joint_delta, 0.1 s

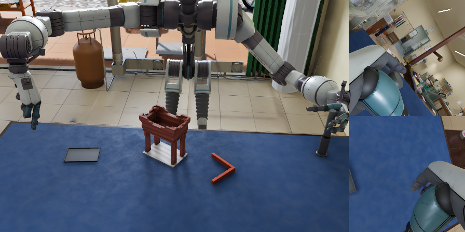R joints 124 60 -87 72 88 -86 -34, 787 -567 1080, -22 -43 -87, 67 58 -46, 85, tips 21 -14 152, 21 130 153, 9 54 93. L joints 11 40 37 93 128 -57 11, 576 582 974, 37 -93 2, -93 -37 -3, 119, tips 21 14 152, 30 -130 154, 6 -130 155. Torso joints 431. Base. Camera 1868 71 1803, -83 -7 -55, -8 100 0

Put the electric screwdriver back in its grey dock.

R500500500500500500500499t500501500i500500500m500500500 L484524521529504515539500t500500500i500501500m500500500 B500500500
